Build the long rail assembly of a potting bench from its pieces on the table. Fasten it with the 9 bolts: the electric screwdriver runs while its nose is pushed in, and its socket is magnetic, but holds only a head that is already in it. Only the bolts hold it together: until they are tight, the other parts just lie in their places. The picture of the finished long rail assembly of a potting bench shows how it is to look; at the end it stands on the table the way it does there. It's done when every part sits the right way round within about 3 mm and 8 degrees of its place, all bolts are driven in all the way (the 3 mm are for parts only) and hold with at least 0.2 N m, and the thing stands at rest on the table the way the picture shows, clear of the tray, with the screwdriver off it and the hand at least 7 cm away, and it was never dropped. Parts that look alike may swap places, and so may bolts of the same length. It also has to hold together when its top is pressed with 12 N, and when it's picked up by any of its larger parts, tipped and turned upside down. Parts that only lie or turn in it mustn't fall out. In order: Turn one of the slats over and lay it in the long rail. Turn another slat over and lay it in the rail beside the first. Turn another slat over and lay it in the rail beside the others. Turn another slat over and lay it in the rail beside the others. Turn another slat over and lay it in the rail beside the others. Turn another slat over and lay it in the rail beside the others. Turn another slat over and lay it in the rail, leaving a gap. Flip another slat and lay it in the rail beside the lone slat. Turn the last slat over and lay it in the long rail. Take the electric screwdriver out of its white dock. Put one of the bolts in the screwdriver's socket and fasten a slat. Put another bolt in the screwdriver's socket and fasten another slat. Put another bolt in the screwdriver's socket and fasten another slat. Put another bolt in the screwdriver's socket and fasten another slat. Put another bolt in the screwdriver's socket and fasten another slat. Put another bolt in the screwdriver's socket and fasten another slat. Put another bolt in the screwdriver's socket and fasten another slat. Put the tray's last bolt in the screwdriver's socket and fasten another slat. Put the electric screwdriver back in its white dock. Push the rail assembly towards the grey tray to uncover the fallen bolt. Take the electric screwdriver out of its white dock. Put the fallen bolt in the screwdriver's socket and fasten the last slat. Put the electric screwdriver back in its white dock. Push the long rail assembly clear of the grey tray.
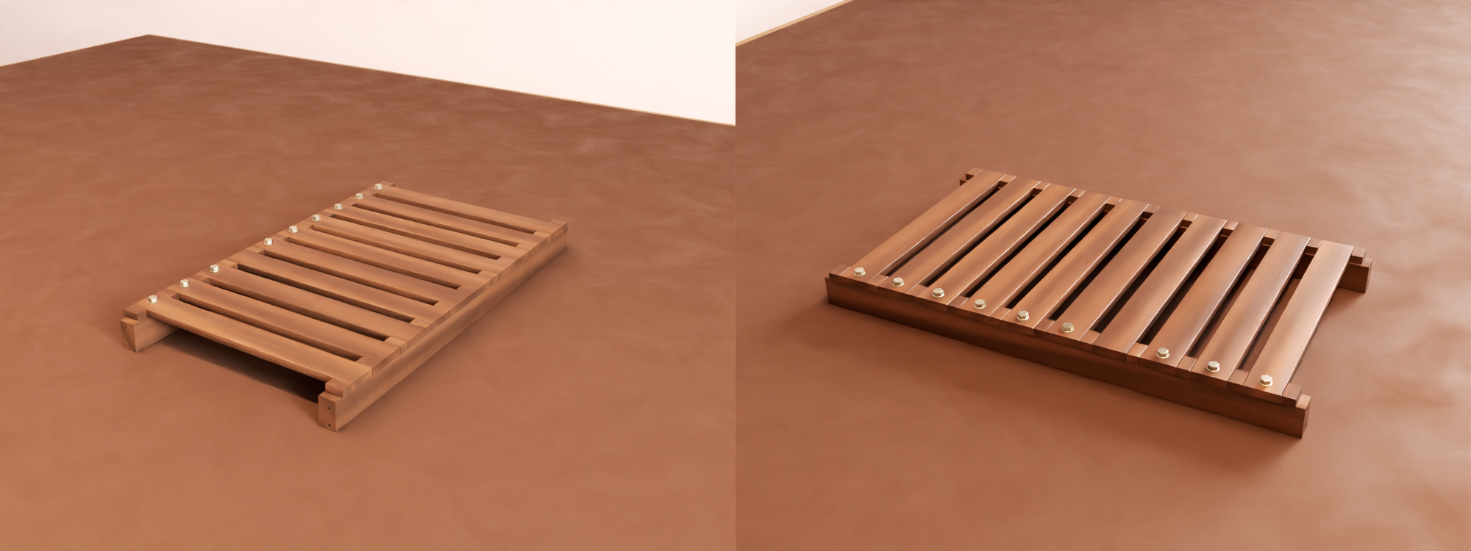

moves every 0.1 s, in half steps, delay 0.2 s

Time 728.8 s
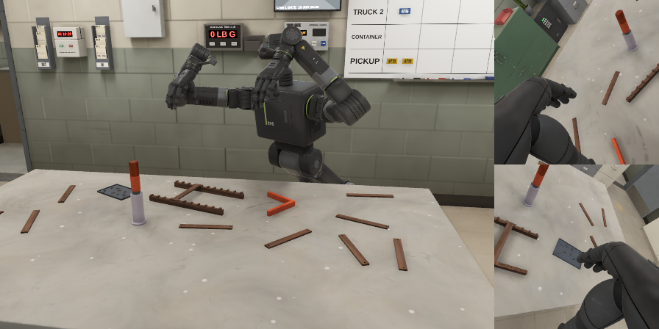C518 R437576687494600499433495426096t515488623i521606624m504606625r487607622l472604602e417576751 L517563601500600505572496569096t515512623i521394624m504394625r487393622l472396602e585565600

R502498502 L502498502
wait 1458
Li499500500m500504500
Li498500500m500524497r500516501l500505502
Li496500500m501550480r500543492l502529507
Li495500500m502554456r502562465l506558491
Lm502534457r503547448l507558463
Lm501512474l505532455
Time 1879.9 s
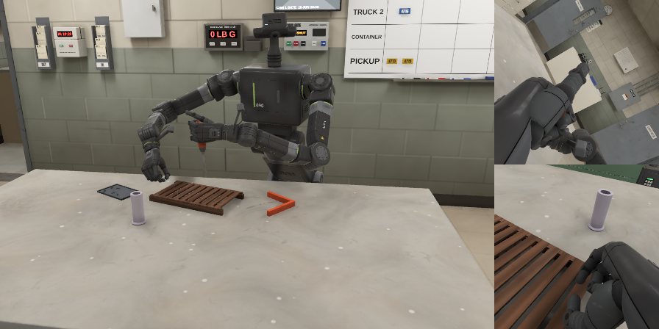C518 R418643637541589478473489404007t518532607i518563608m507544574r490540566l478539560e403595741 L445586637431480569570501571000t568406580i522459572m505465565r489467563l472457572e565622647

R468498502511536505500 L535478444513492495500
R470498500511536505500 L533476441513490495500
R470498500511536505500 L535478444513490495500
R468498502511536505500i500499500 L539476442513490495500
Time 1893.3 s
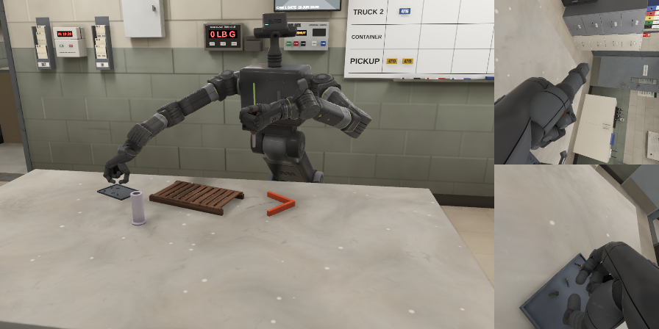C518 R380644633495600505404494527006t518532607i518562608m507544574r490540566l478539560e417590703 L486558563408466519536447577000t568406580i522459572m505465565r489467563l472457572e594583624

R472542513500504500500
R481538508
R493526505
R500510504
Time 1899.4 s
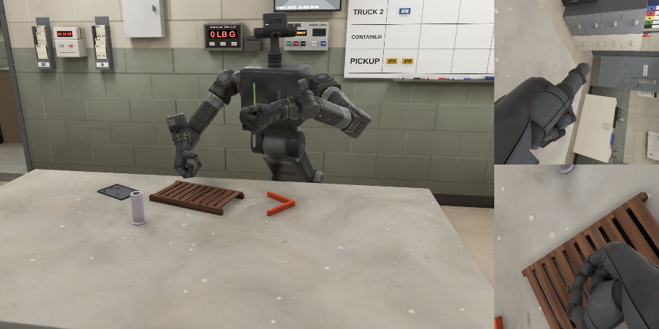C518 R459625621577551460437570467000t518539606i520551608m507545563r490542556l478542551e430621717 L486558563408466520536447577000t568406580i522459572m505466565r489467563l472457572e594583624

R595476481475488473500
R597476481475488471500
R595476483477488471500e533516494
R593476483477488473500e515506494
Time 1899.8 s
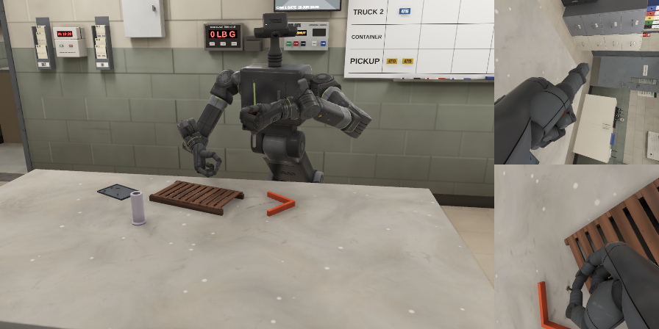C518 R479620617588528461455574450000t518539606i520551608m507545563r490542556l478542551e439627716 L486558563408466519536447577000t568406580i522459572m505466565r489467563l472457572e594582624

R593478483477488473500e505498491
R593478481477488473500e502492484
R583480482481490476500e498488480
R562486487484492482500e500488482
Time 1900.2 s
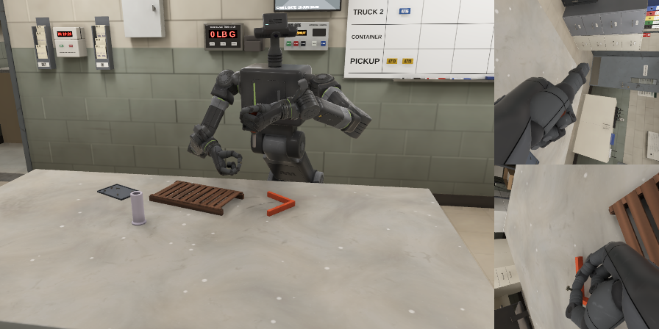C518 R498615614594503467474572435000t518539606i520551608m507545563r490542556l478542551e445629714 L486558563408466519536447577000t568406580i522459572m505466565r489467563l472457572e594583624

R539492494489494489500e499492488
R514494500
R502498502
hold
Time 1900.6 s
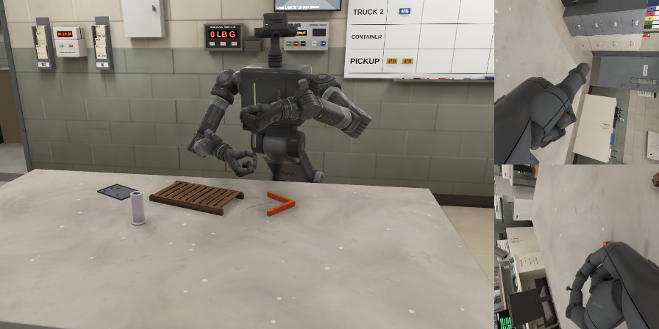C518 R509612611595489472486567427000t518539606i520551608m507545563r490542556l478542551e445627711 L487558563408466519536447577000t568406580i522459572m505466565r489467563l472457572e594582624

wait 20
Rt501504498
hold
hold
hold
hold
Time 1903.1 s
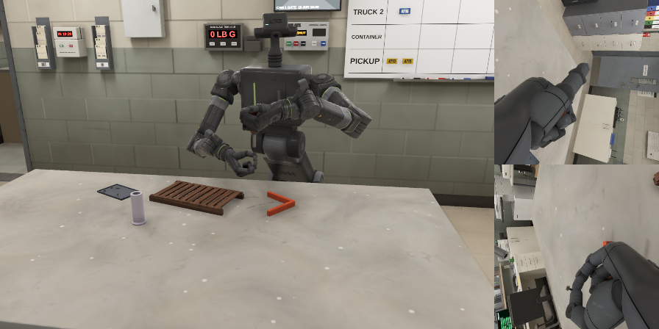C518 R509613611595489472486567427000t518539606i520551608m507545563r490542556l478542551e445627710 L486558563408466519536447577000t568406580i522459572m505466565r489467563l472457572e594583624

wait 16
R500498502498498496500 L498502514500504500500
R500498502499494494500 L495510526498510502500
R500498502499490492500 L493522539498516504500
R500498502497486488500 L492528549497520506500
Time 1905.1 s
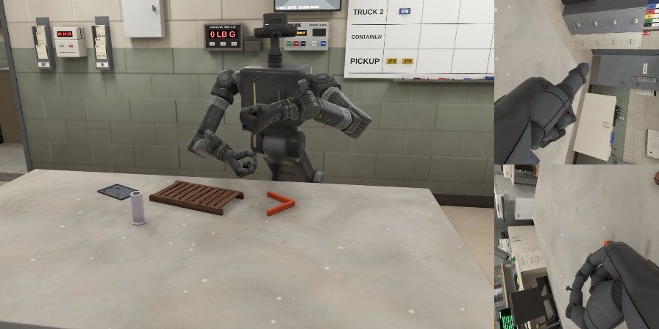C518 R509613611595487473488567427000t518539606i520551608m507545563r490542556l478542551e445627710 L486558564408466521537447576000t568406580i522459572m505466565r489467563l472457572e594583624

R502498502498484486500 L493532556495522507500e502540514
R502498502498484486500 L495532556495522507500
R500496500497488488500 L498526548495520505500
R500496500497492492500 L498520538498516504500
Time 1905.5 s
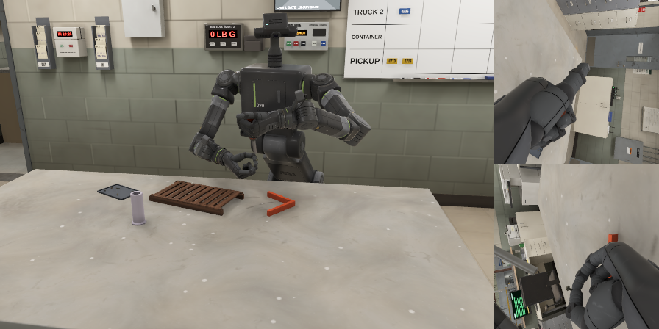C518 R509612612596479483501567426000t518539606i520551608m507545563r490542556l478542551e447627709 L486565575414462535550452572000t568406580i522459572m505466565r489467563l472457572e594590626

R500496502498496496500 L497508522
hold
hold
hold
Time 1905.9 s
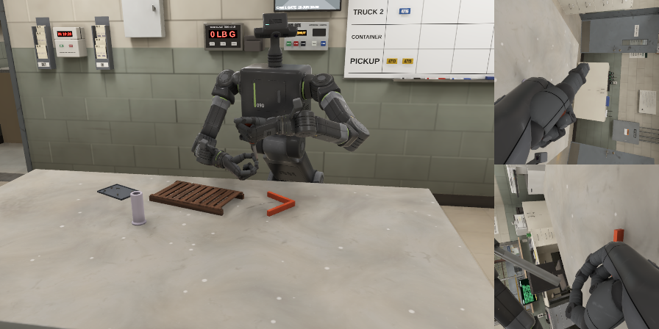C518 R508612611596474488509566425000t518539606i520551608m507545563r490542556l478542551e450627707 L486569581419461543558454568000t568406580i522459572m505466564r489467563l472458572e594596629

L498496504
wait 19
Rt502504498
hold
hold
hold
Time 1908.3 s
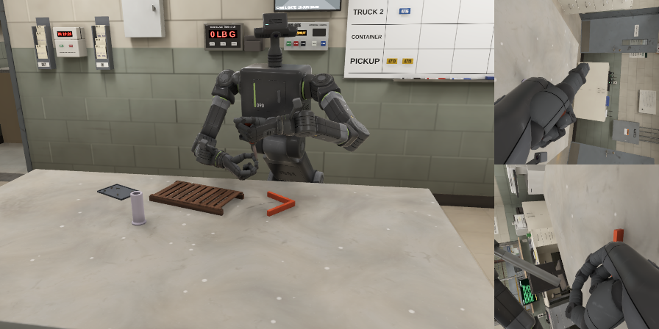C518 R508612611596474488509566425000t518539606i520551608m507545563r490542556l478542551e450627707 L486569581419461543558454568000t568406580i522459572m505466564r489467563l472458572e594596629

hold
Rt500504498
hold
hold
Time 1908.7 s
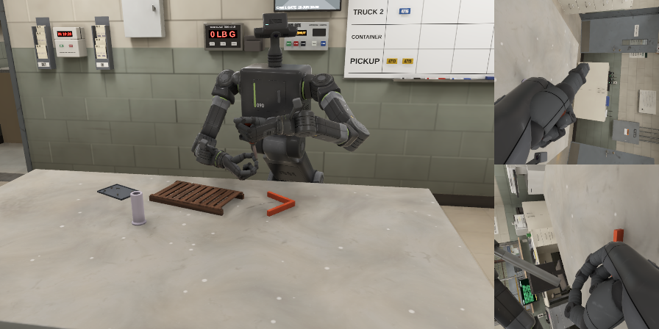C518 R508612611596474488509566425000t519538606i520551607m507545563r490542556l478542551e450627707 L486569582419461543558454568000t568406580i522459572m505466564r489467563l472458572e594596629

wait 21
Rt499504498
hold
hold
hold
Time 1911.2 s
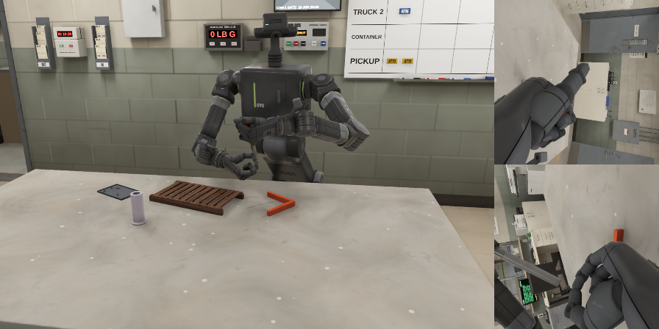C518 R508612611596474488509566425000t519539606i520551608m507545563r490542556l478542551e450627707 L486569582419461543558454568000t568406580i522459572m505466564r489467563l472458572e594596629

hold
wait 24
R498496500500500496500
R498496500501500494500
R498496500501500494500
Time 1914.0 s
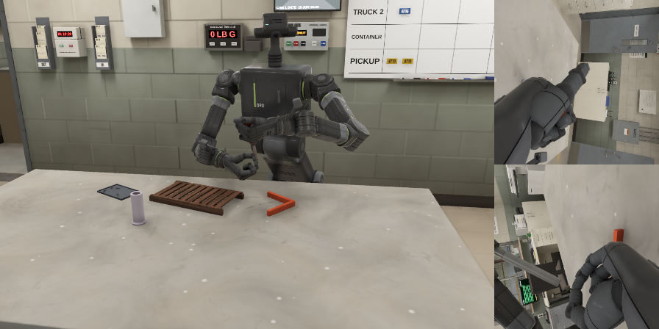C518 R508612611596474488509566425000t518539606i520551608m507545563r490542556l478542551e450627707 L486569582419461543558454568000t568406580i522459572m505466564r489467563l472458572e594596629

R498494500501502494500
R498490498
R498490498
R498490498
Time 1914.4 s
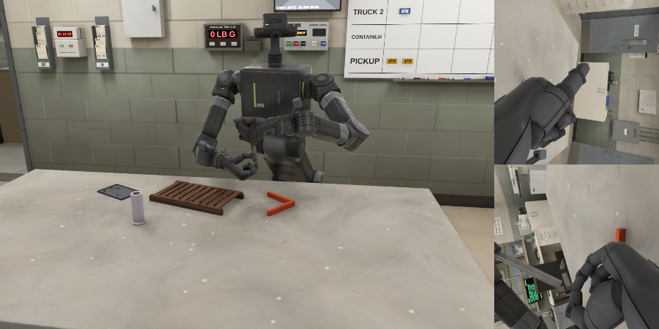C518 R508611611595470487511566426000t518539606i520551608m507545563r490542556l478542551e451627707 L486569581419461543558454568000t568406580i522459572m505466564r489467563l472458572e594596629

R500492500
R500492500
R500492500
hold
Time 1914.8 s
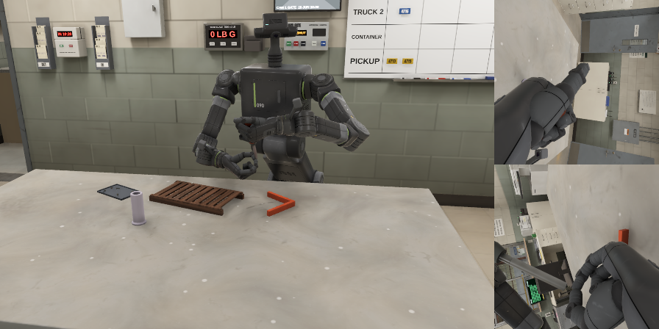C518 R508610610594469487511566426000t518539606i520551608m507545563r490542556l478542551e451627706 L486569581419461543558454568000t568406580i522459572m505466564r489467563l472458572e594596629

R500494502t501504498
hold
R500496502
R500500504
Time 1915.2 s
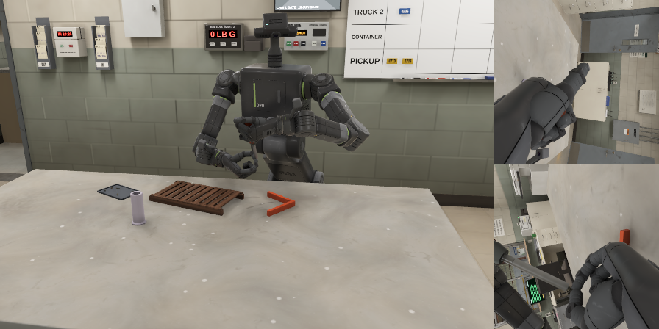C518 R508609609594469487511566426000t518539606i520551608m507545563r490542556l478542551e451627705 L486569581419461543558454567000t568406580i522459572m505466564r489467563l472458572e594596629

R499502506
R501504508
R501506510t500504498 L500494502498500500500
R501508510
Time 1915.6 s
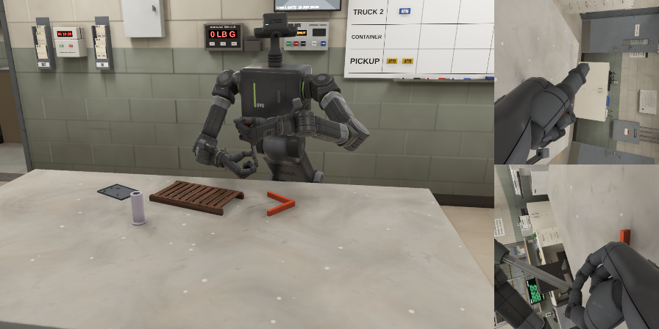C518 R508609609594469487511566426000t519538606i520551608m507545563r490542556l478542551e451627706 L486569582419461543558454567000t568406580i522459572m505466564r489467563l472458572e594596629

R501506510
R501504508t499504498i500497498
R499502508
R500496502t500504498
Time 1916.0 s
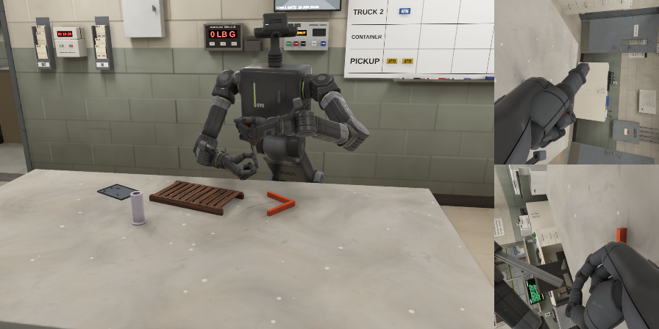C518 R508611611594469487511566426000t519539606i520550607m507545563r490542556l478542551e451628707 L486569581419461543558454568000t568406580i522459572m505466564r489467563l472458572e594596629

hold
hold
hold
hold
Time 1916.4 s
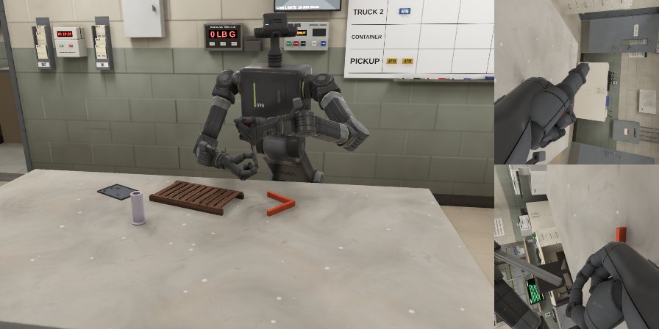C518 R508611611594469487511566426000t518540606i520550607m507545563r490542556l478542551e451628707 L486569581419461543558455568000t568406580i522459572m505466564r489467563l472458572e594596629

hold
R498498504
R498500504
R495500505
hold
R498498504498500500500
hold
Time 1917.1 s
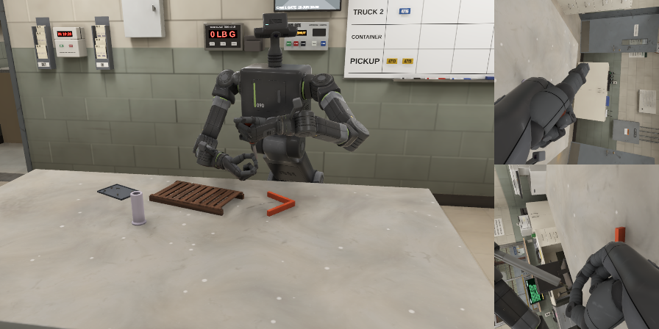C518 R508612611594469487511566426000t518540606i520550607m507545563r490542556l478542551e451628708 L486569581419461543558454568000t568406580i522459572m505466564r489467563l472458572e594596629

hold
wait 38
R497502506i501497499
R488512515t500502499i500500499m500499503r500499502l500499501
R477520523495500505500t499499500i499505501m500499504r500499503l501497504 L497496506
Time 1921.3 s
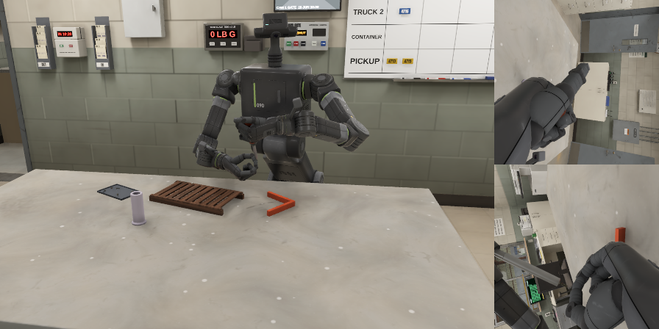C518 R508612611594469487511565425000t518540606i520550607m507545563r490542556l478542551e451628708 L486569581419461543558454568000t568406580i522459572m505466564r489467563l472458572e594596629

R465518526490498517500t499496501i498508501m499499507r500499506l500499506 L494498515496500500500
R459514525483496528500t499497501i499506501r500499505l500499504 L489502527494502501500
R457508523480496532500t500497501i499504501l500500502 L485506545490504503500
R461508522480496532500t500498500i500502500m500500502r500500502l500500502 L479508558485506504500
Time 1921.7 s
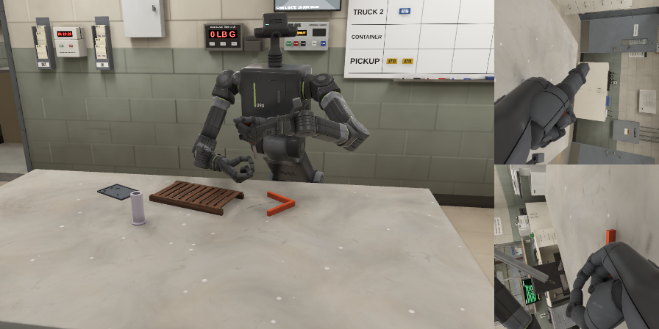C518 R504616615596474488508564423000t518539606i519554607m507544567r490541560l479540555e449629711 L485569582419461543558455568000t568406580i522459572m505466564r489467563l472458572e594596629

R461508522480496532500i500502500m500500502r500500502 L476508568483506504500
R461508524482496532500m500500502 L475510572481506504500
R461506524482496532500t500499500m500500502r500499502l501499502 L477512576481506506500
R461506524480496532500m500500502 L477514576481508506500
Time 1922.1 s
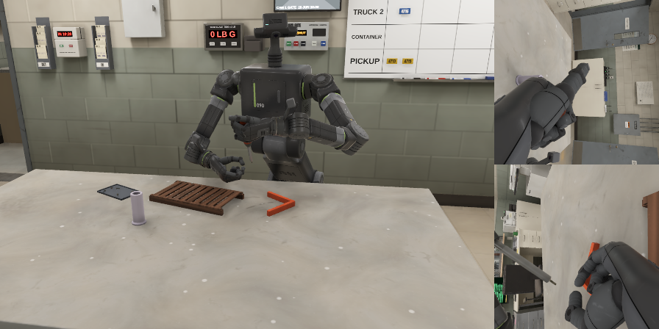C518 R496620620600496493497552415000t517535606i518558608m506544571r490541564l478540558e441627714 L482571593422463550562464570000t568406580i522459572m505466564r489467563l472458572e594601631

R461506522480496532500m500500502 L475512574483508506500
R461506522480496532500t500499500i499501500 L473510571481508506500
R463506522480496530500 L474510569481506506500
R463508524480496532500t500499500i500501500 L475512572481506504500e493518511
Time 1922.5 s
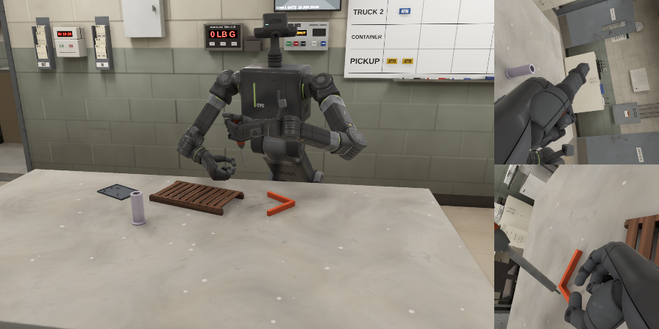C518 R487624624598519495488538408002t517535606i518559608m506543574r490540566l479539560e434625718 L477575608426467558566476571000t568406580i522459572m505466564r489467563l472458572e594607635

R463508524480496532500 L477514574481506504500
R465506524482496532500t500499500i500501500 L479514572481508506500
R465508524482496532500 L477514572481508506500
R465508524480496532500t500499500 L476510570481506506500e485516510
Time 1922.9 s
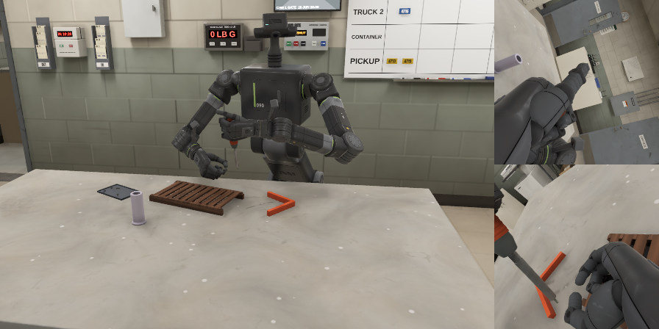C518 R479627629592539494484522404003t517534606i518560608m506544574r490540566l479539560e428623723 L472579623430472565570488570000t568406580i522459572m505466564r489467563l472458572e592612638

R465510524480496532500 L475508572481506506500
R465508524480498532500i500501500 L477508572481508506500
R465510522482496532500 L477510574481506504500
R465508520482496532500t501499501 L477510574481506504500
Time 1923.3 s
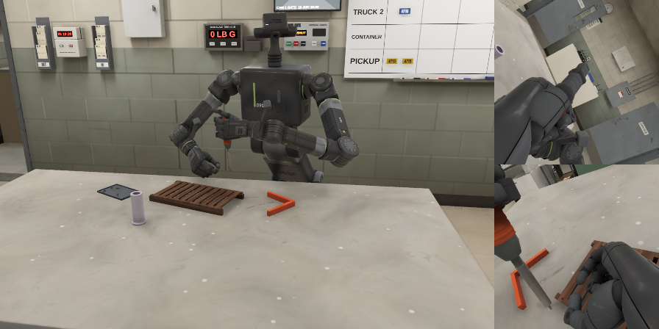C518 R470631633580559489483504401004t517533606i518561608m506544574r490540566l479539560e423621730 L467582637434478572574501568000t568406580i522459572m505466564r489467563l472458572e589616641

R467508520482496532500 L478512570481506506500
R467512524480496532500t500499500 L479520562483506504500
R467520524480496530500 L484534547488504503500
R471530521485498526500 L493540529492502503500
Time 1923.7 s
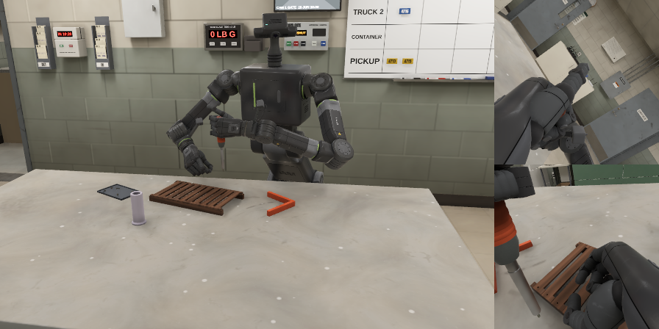C518 R462635637565574482487487402005t518532607i518562608m506544574r490540566l479539560e419618736 L462586652438486577576512563000t568406580i522459572m505466564r489468563l472458572e585620643

R486538513490498517500 L498538514
R500538504 L502526502
R504524500
L504502500
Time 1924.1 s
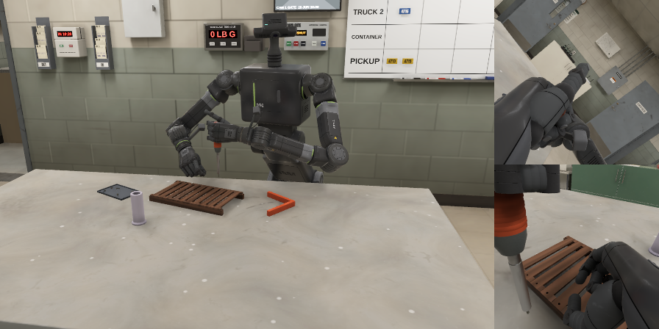C518 R455642640551582474492474404006t517532606i518562608m506544574r490540566l479539560e417618744 L459594659440489579577518561000t568406580i522459572m505466564r489468563l472458572e582625649

hold
hold
hold
B500499501
B501492508
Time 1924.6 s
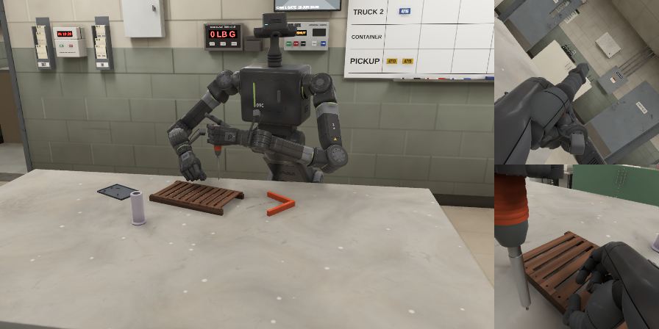C518 R455645640551582474493474404006t517532606i518562608m506544574r490540566l479539560e418619744 L459596659440489579577518561000t568406580i522459572m505466564r489468563l472458572e582627650

B504480520
B507466534
B509455544
B510448551
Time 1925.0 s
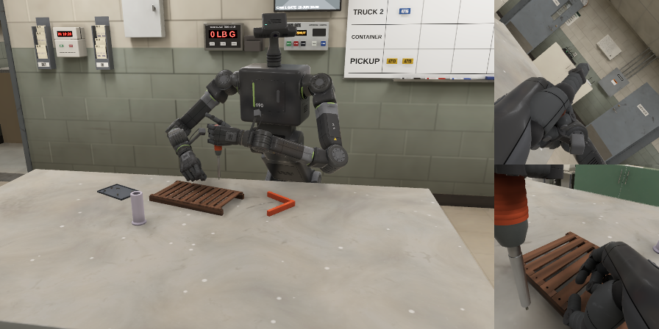C518 R455645639551582476496474404006t517532606i518562608m506544574r490540566l479539560e414619742 L459595658438488578575518563000t568406580i522459572m505466564r489468563l472458572e581627653

B511445554
B511448552
B509456545
B507466535
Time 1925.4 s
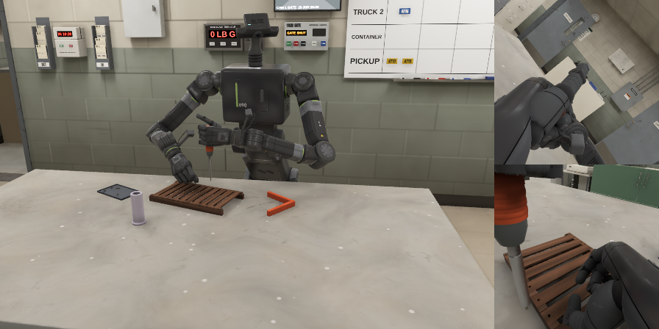C518 R447645634555582483509474404006t517532606i518562608m506544574r490540566l479539560e393619730 L448596653427489568566518573000t568406580i522459572m505466564r489468563l472458572e571627665

B504479522
hold
hold
hold
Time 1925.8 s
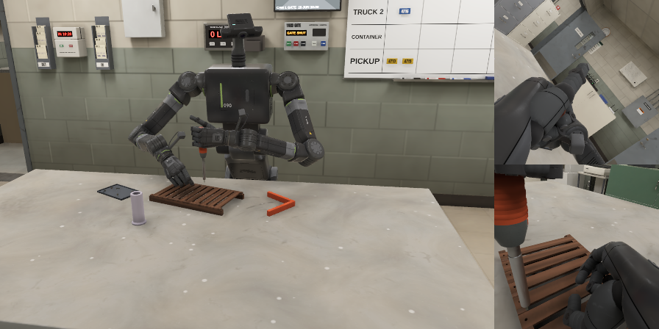C518 R443645628557582489520474405006t517532606i518562608m506544574r490540566l479539560e379619718 L442596648420489559557517580000t568406580i522459572m505466564r489468563l472458572e563627674

hold
hold
hold
hold
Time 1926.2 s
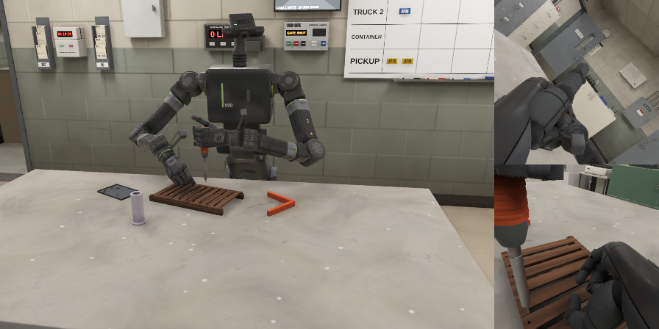C518 R444645628556582489520474406006t517532606i518562608m506544574r490540566l479539560e379619718 L443596648420489559557518580000t568406580i522459572m505466564r489468563l472458572e563627674

hold
hold
hold
hold
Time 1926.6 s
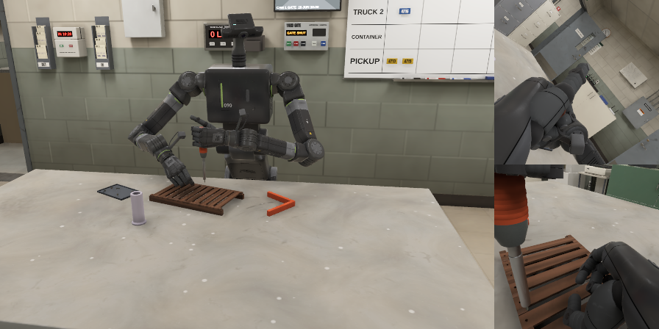C518 R443645628556582489520474405006t517532606i518562608m506544574r490540566l479539560e379619718 L442596648420489559557518580000t568406580i522459572m505466564r489468563l472458572e563627674

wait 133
L502498504
L499506508
L497514512
L499514508
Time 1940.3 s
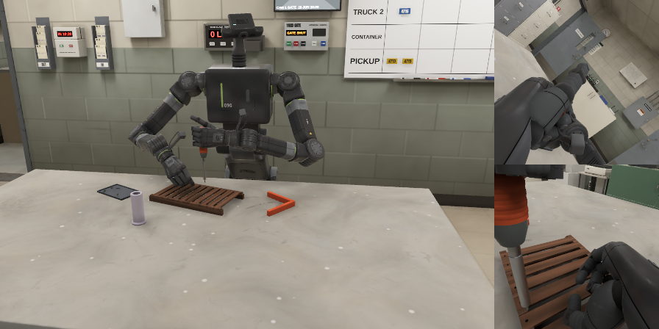C518 R443645628556582489520474406006t517532606i518562608m506544574r490540566l479539560e379619718 L442596648420489559557518580000t568406580i522459572m505466564r489468563l472458572e563627674

L502510504
L502508502
L502506502
L502504500
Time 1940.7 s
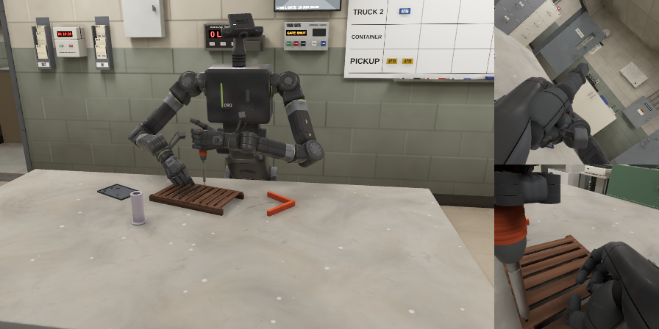C518 R443645628556582489520474406006t517532606i518562608m506544574r490540566l479539560e379619718 L442599649420489559557518580000t568406580i522459572m505466564r489468563l472458572e562628676

L502502500
L504500500
L504500500
L504500502
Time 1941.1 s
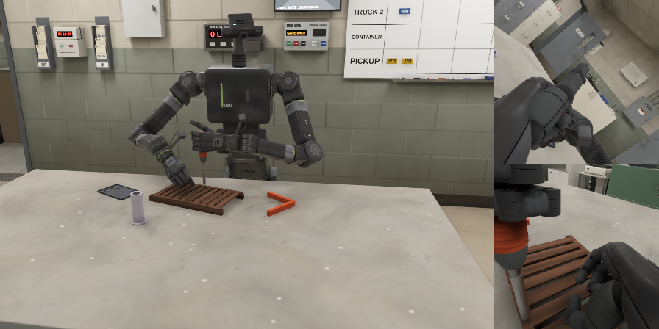C518 R443645628556582489520474406006t517532606i518562608m506544574r490540566l479539560e379619718 L442600649420489559557518580000t568406580i522459572m505466564r489468563l472458572e562629677

L502500504
L501498506
L500498504
L498500502
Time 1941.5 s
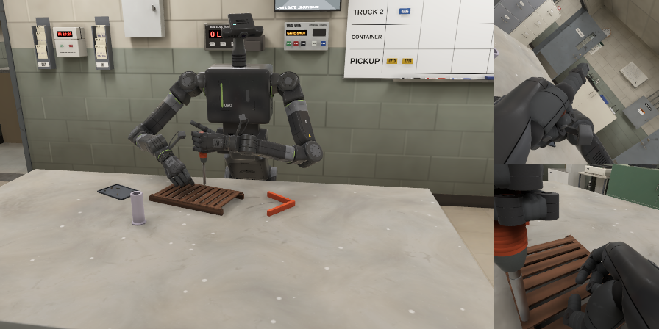C518 R443645628556582489520474406006t517532606i518562608m506544574r490540566l479539560e379619718 L442601649420489559557518580000t568406580i522459572m505466564r489468563l472458572e562630677

hold
L500498500
L502498498
L502500498
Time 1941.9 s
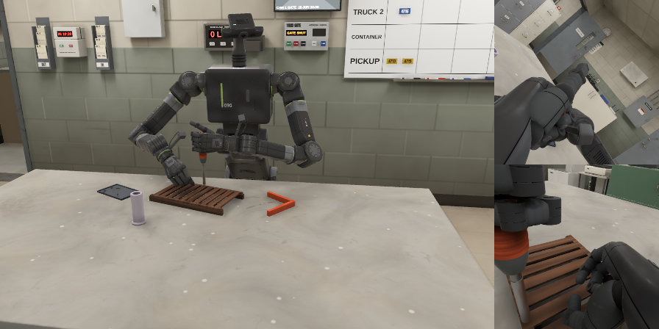C518 R443645628556582489520474406006t517532606i518562608m506544574r490540566l479539560e379619718 L441601649420489559557518580000t568406580i522459572m505466564r489468563l472458572e561630678

L504500498
L504498502
hold
L502500504
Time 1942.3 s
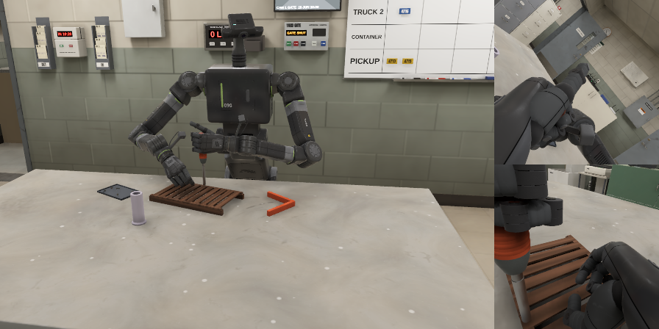C518 R443645628556582489520474406006t517532606i518562608m506544574r490540566l479539560e379619718 L442602649420489559557517580000t568406580i522459572m505466564r489468563l472458572e561630678

hold
L502498502
hold
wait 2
Le456538547
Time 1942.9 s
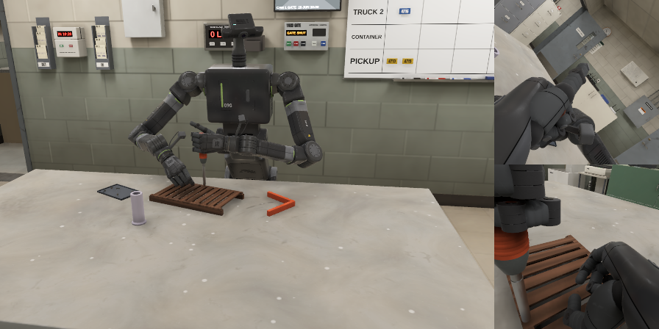C518 R443645628556582489520474406006t517532606i518562608m506544574r490540566l479539560e379619718 L442602649420489559557518580000t568406580i522459572m505466564r489468563l472458572e562630678

hold
hold
hold
hold
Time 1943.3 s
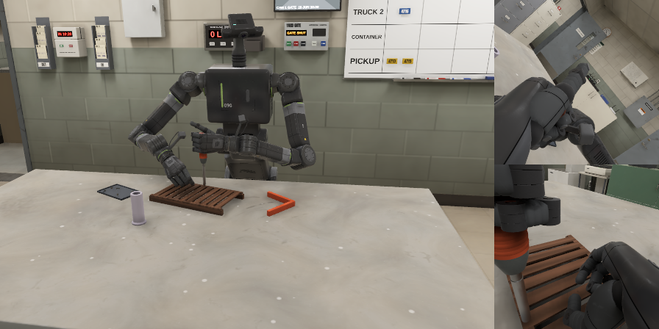C518 R443645628556582489520474406006t517532606i518562608m506544574r490540566l479539560e379619718 L442602649420489559557518580000t568406580i522459572m505466564r489468563l472458572e556635684

Li500499498m500498499r500498499
L502502500
Li500499495m500497494r500498495
L502504502
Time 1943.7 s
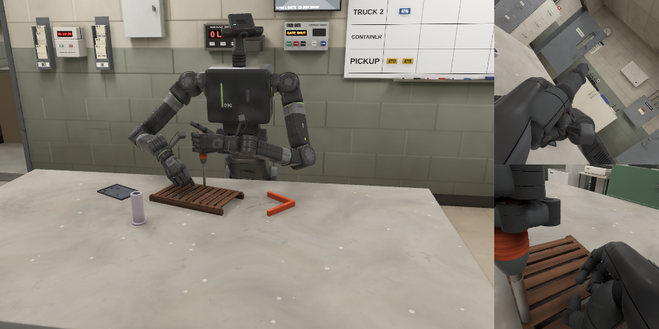C518 R443645628556582489520474406006t517532606i518562608m506544574r490540566l479539560e379619718 L442602649420489559557518580000t568406580i522459573m505466565r489467563l472458572e556635684

hold
L502504500
L502504500i501499495
Ll500500498
L504504500
hold
